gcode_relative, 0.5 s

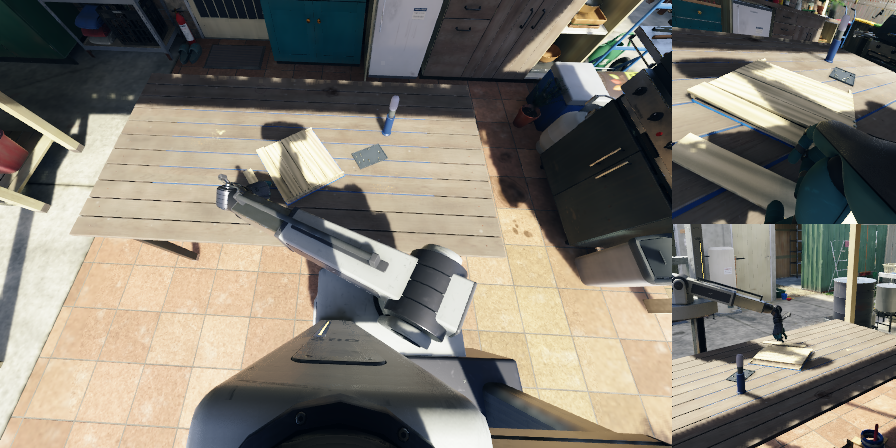R 484 520 25, 28 27 -92, 56 -82 -7, 25, tips 17 17 107, 17 79 105, 6 36 87, -9 31 78, -18 32 70. Base. Camera 9 175 884, 36 1 -93, 3 -100 0

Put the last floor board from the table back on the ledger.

G91 G1 X-2.0 Y1.8 Z-14.4 A-0.1 B0.5 C-0.5 S24.7
